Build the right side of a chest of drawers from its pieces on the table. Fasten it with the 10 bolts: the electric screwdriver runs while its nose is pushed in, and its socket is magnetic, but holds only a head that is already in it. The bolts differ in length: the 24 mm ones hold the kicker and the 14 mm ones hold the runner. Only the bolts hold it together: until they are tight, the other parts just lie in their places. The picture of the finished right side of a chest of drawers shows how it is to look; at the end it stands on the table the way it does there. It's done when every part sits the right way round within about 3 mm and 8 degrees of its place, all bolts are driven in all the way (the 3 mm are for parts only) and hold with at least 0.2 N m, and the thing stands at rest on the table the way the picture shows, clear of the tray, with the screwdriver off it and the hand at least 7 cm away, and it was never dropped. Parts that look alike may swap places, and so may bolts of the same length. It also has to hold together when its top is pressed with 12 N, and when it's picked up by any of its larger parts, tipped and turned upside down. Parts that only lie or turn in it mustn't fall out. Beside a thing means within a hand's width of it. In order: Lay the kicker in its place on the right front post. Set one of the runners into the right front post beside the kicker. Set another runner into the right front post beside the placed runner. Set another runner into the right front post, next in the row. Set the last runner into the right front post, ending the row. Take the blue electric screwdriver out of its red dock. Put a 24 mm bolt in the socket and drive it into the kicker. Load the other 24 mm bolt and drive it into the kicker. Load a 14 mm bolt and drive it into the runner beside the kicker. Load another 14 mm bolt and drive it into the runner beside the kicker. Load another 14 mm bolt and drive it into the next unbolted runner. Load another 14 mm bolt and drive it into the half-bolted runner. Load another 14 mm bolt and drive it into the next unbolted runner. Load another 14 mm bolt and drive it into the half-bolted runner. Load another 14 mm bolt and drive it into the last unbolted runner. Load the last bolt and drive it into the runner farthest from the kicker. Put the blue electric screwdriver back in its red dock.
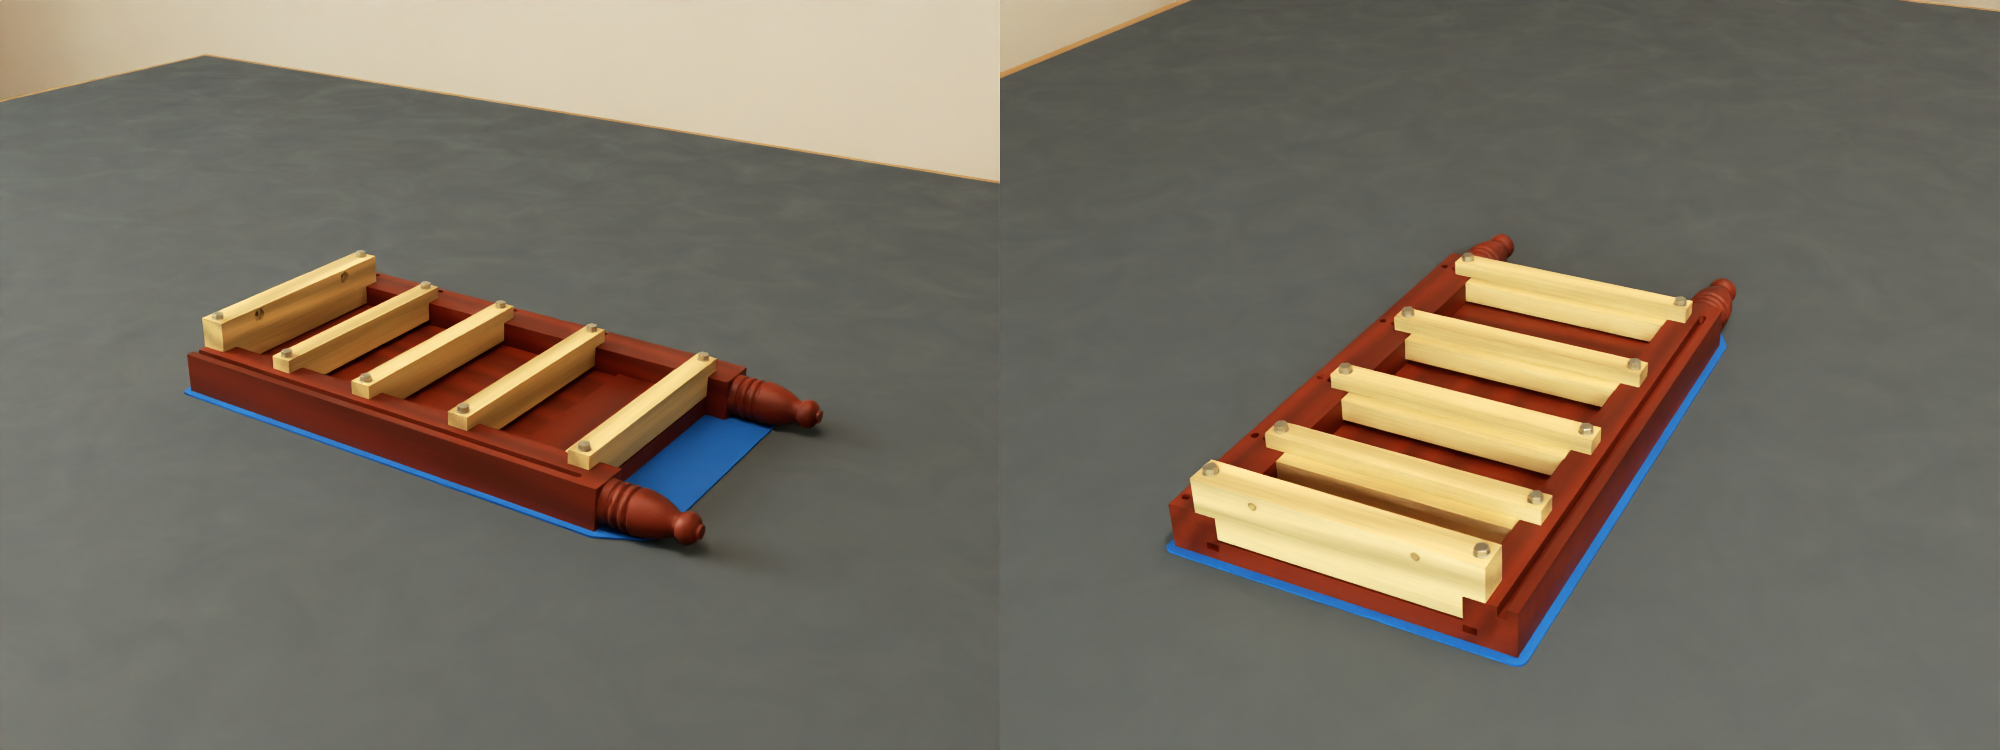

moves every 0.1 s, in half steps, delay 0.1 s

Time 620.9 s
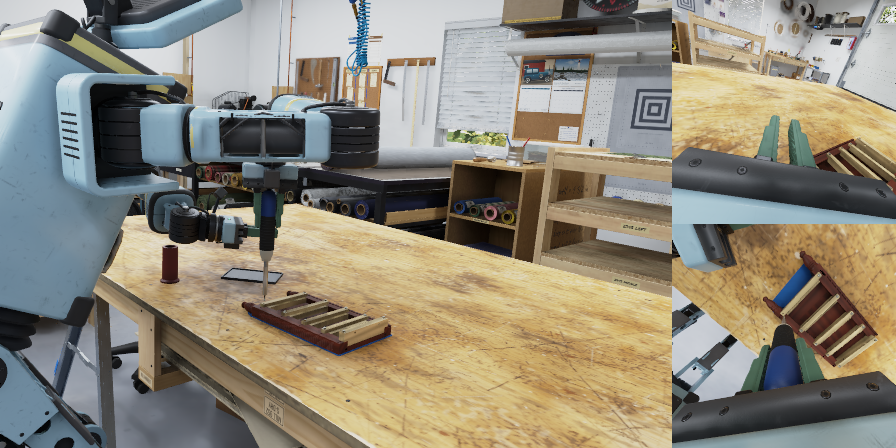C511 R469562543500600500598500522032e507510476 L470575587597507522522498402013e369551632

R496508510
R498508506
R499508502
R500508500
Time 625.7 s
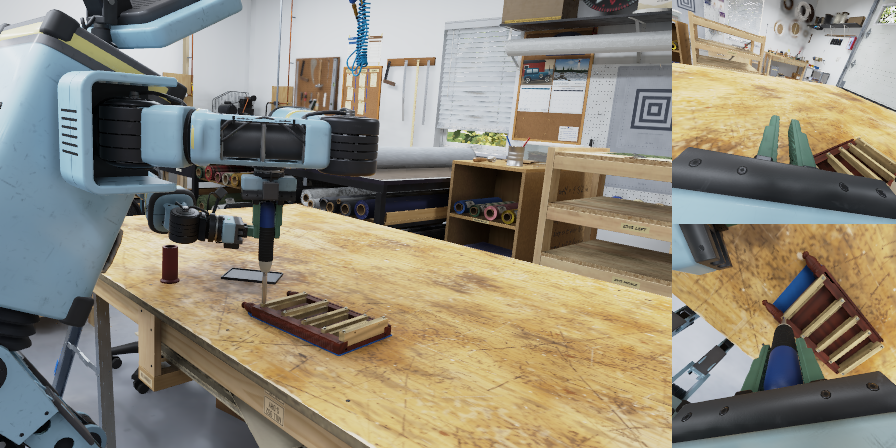C511 R468569544500600500597500522032e507513478 L470575587597507522522498402013e369551632

hold
hold
R500510500
hold
R500508500
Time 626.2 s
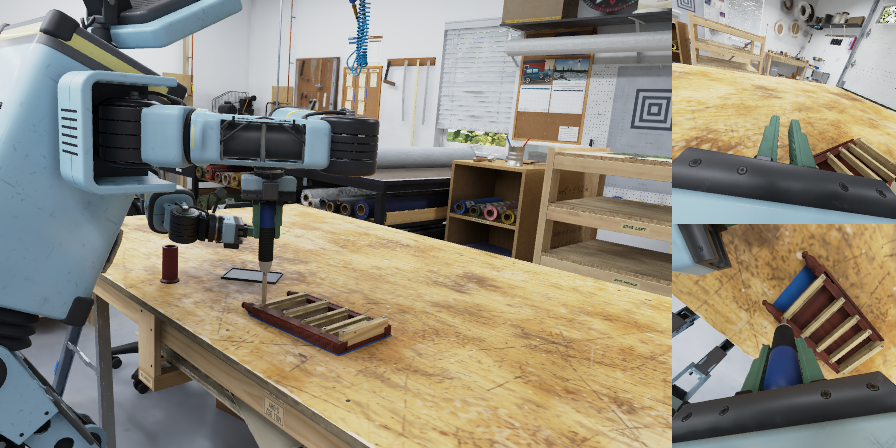C511 R468569544500600500598500522032e507514478 L470575587597507522522498402013e369551632

hold
hold
hold
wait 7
Re472694513
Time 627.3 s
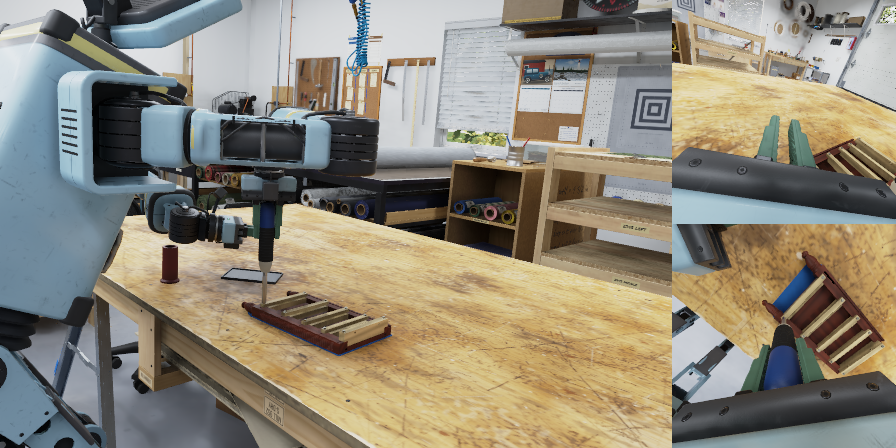C511 R468569544500600500598500522032e507514478 L470575587597507522522498402013e369551632

hold
R504508495
hold
hold
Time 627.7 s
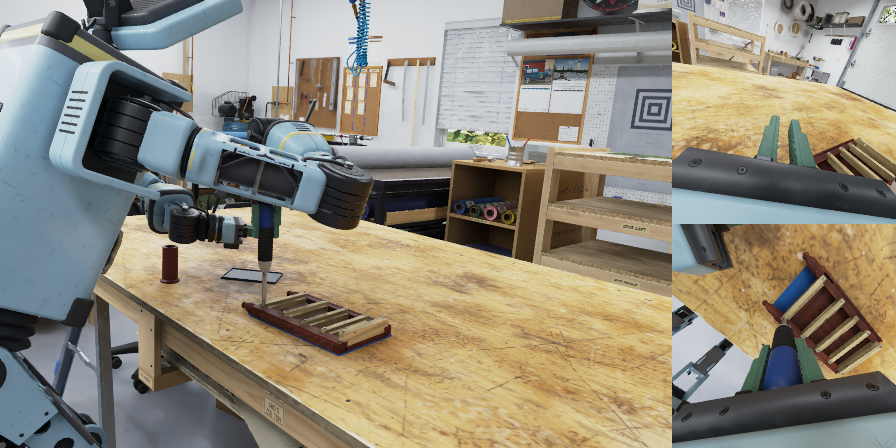C511 R468569545500600500598500522032e503537480 L470575587597507522522498403013e369551633

R500506500
R500502500e503490500
R501496498e507480498
R501488498e507478498 Le506496502
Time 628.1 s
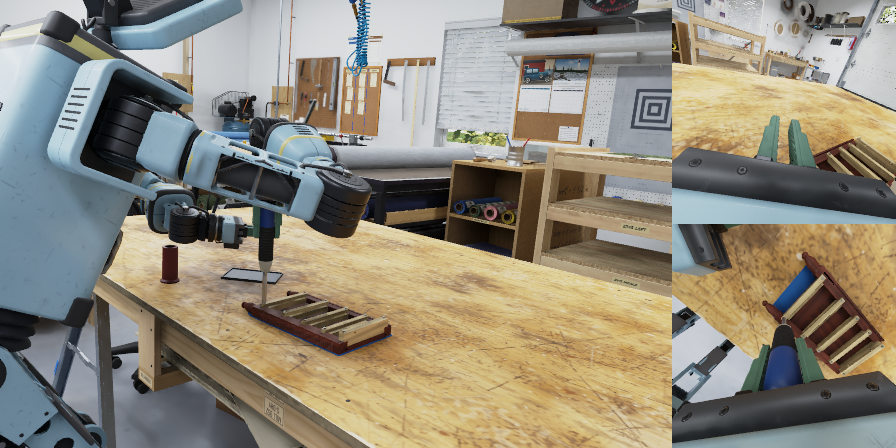C511 R468568545500600500598500522032e504535480 L470575587597507522522498402013e369551633

R505482504e507470504
R514472512e508458507
R529476528e508452509
R544484544e505456515
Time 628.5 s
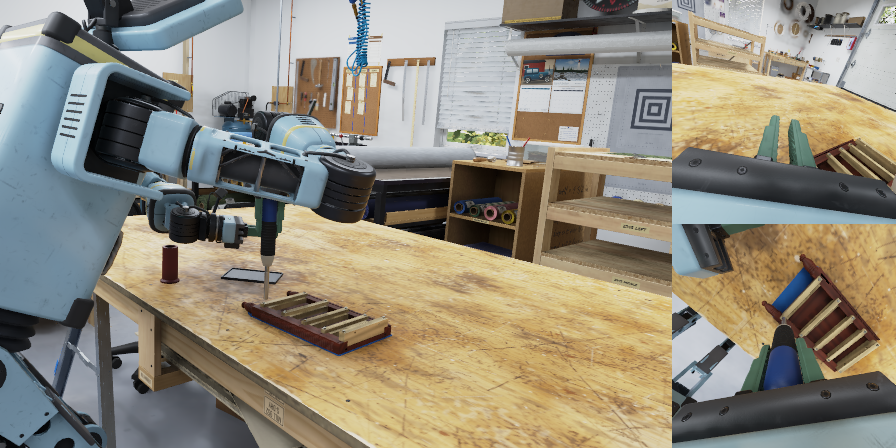C511 R470564546500600500597500522032e506527481 L470575587597507522522498403013e369551633

R555488556
R561490561
R557498556
R550504546
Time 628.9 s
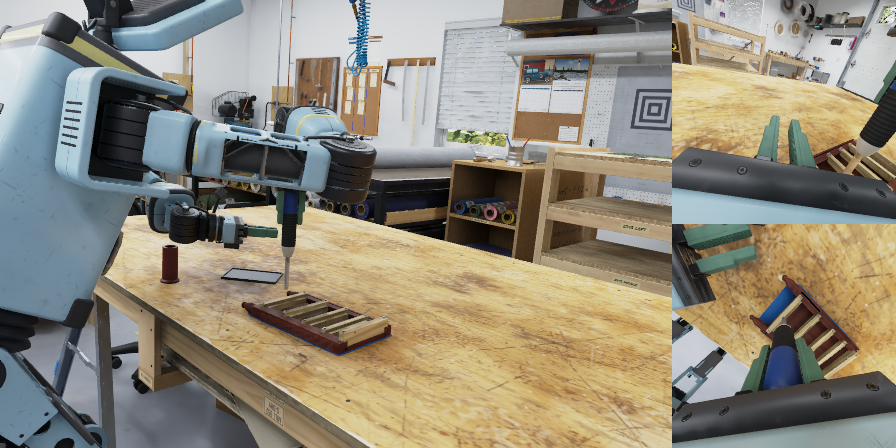C511 R483562559499600500598501522032e505523487 L470575587597507522522498403013e370551633

R536508532
R521508518
R509506511
hold
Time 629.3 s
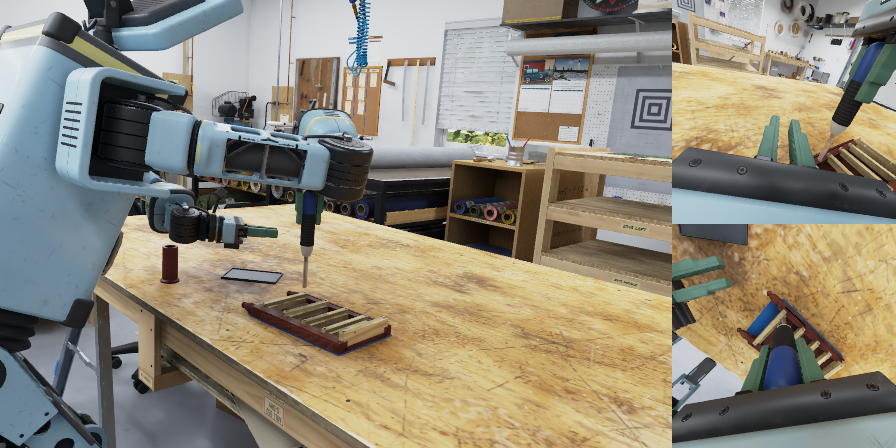C511 R490564565500600500598500522032e504524491 L470575587597507522522498403013e370551633

R500498500
hold
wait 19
R499498502
R498500506
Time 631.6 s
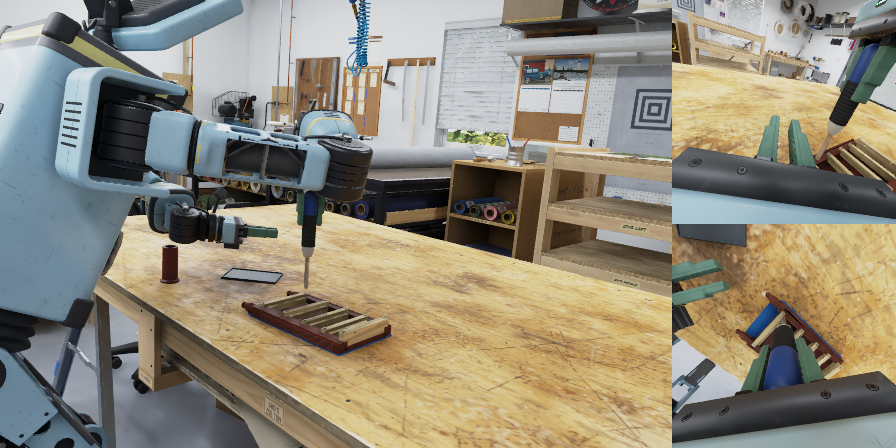C511 R490564565500600500598500522032e504524491 L470575587597507522522498402013e369551633

R496504510
R496508510
R498508509
hold
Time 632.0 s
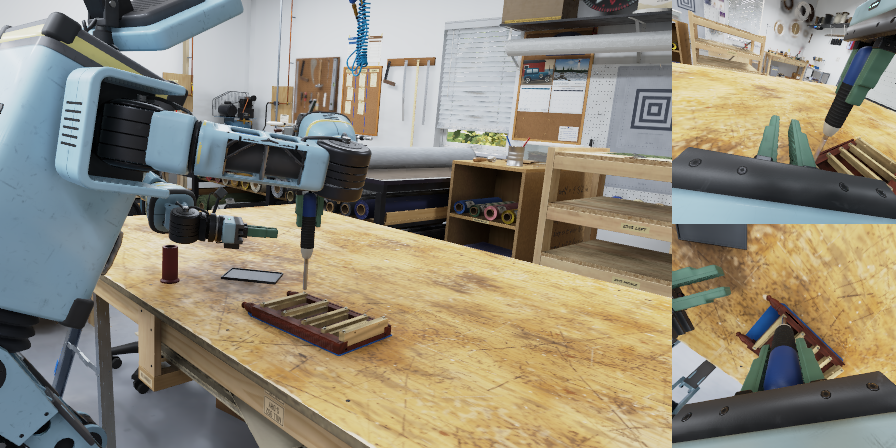C511 R489566567500600500598500522032e504525493 L470575587597507522522498402013e369551633

hold
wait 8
R500498497
hold
hold
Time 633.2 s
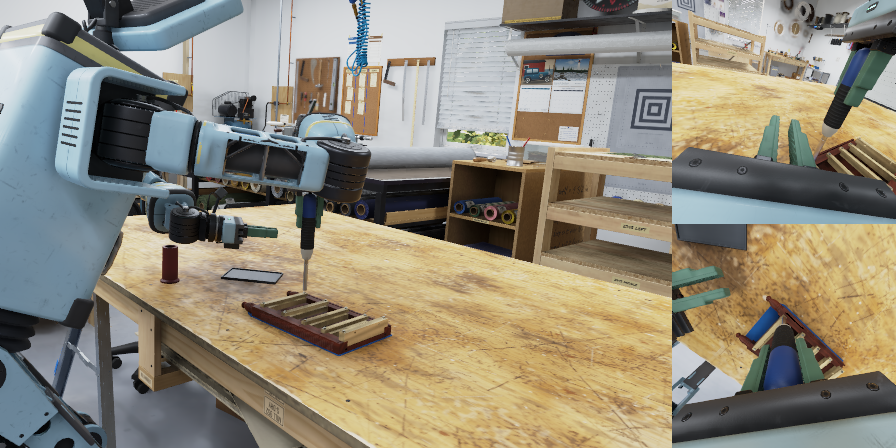C511 R489566567500600500598500522032e504525492 L470575587597507522522498402013e369551633

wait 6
R500500500
R500504500
R500508500
R500510500
R500512500
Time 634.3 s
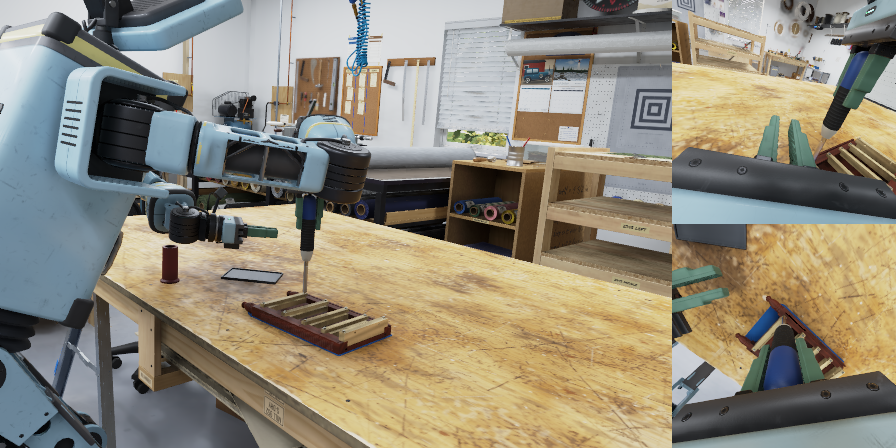C511 R489567567500600500598500522032e504525492 L470575587597507522522498402013e369551633

R500512500
R500506500
R500508500
hold
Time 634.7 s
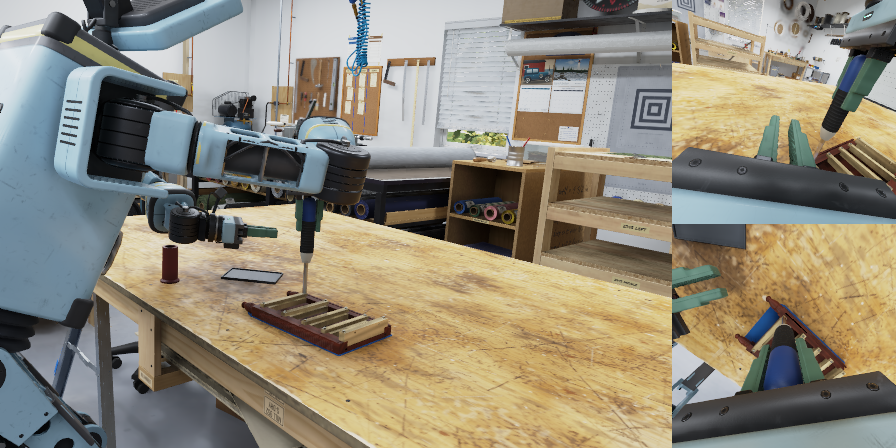C511 R489568567500600500597500523032e504526492 L470575587597507522522498402013e369551633

R500510500
hold
hold
hold
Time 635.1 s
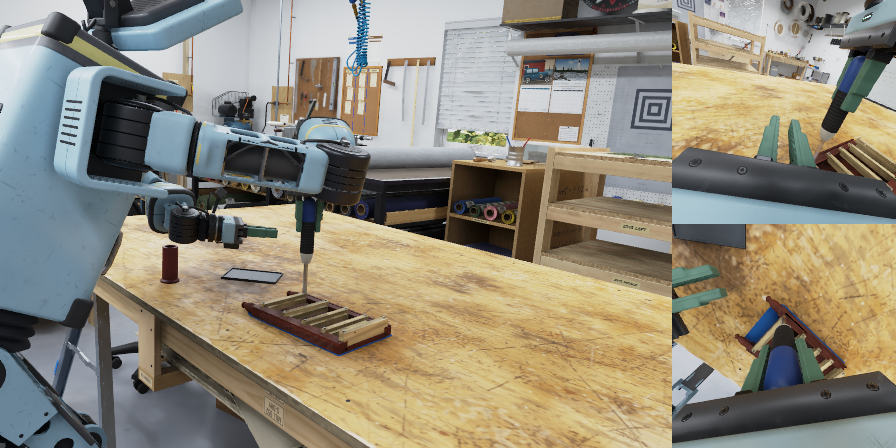C511 R489569567500600500598500522032e504526492 L470575587597507522522498402013e369551633

R500510500
hold
hold
R500510500
hold
hold
hold
R500510500
hold
R500512500
hold
R500510500
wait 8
Re493530502
hold
hold
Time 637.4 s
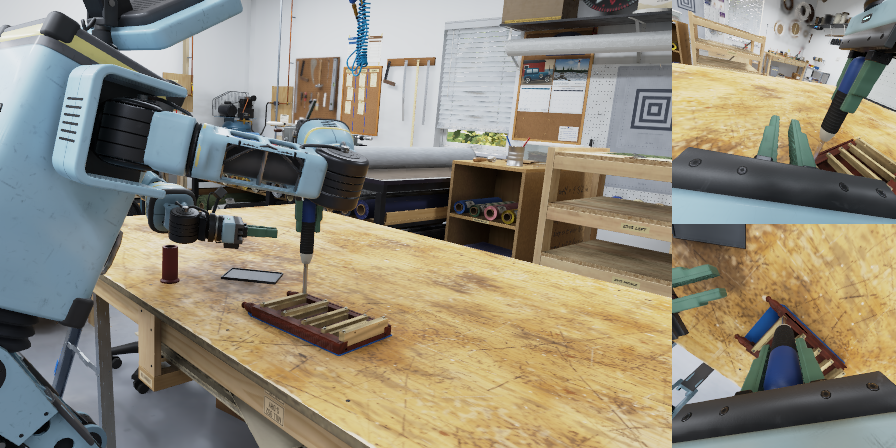C511 R489569567500600500597500522032e503529493 L470575587597507522522498402013e369550633

hold
hold
hold
hold
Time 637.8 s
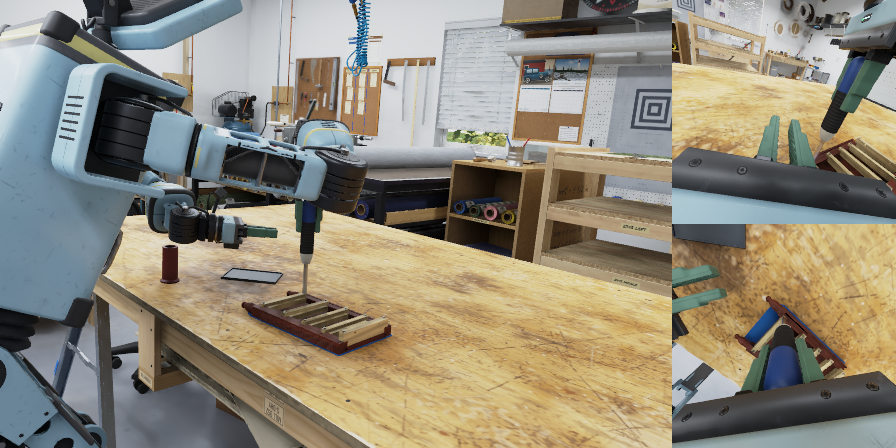C511 R489569567500600500597500522032e503529493 L470575587597507522522498402013e369551633

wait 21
R500508500
R501502498
R501492498e504488495
R501482498e505474497
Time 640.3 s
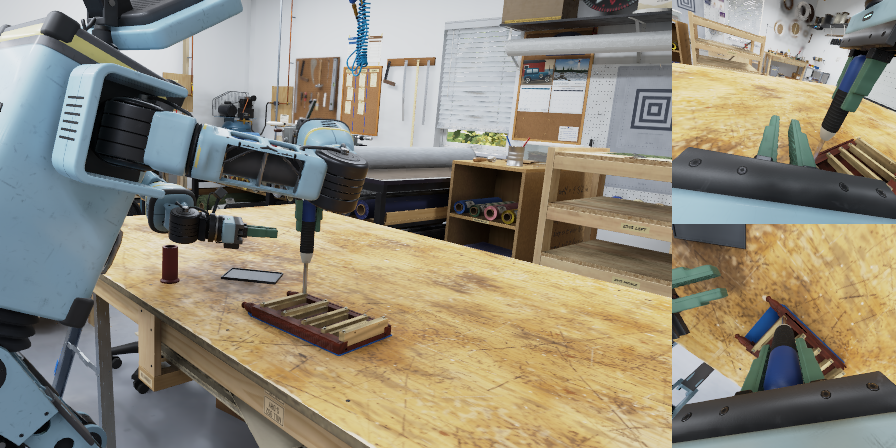C511 R489568567500600500597500522032e503528492 L470575587597507522522498402013e369551633

R501468498e506460500
R500446500e506444502
R497436500e505444504
R499438502e500444503
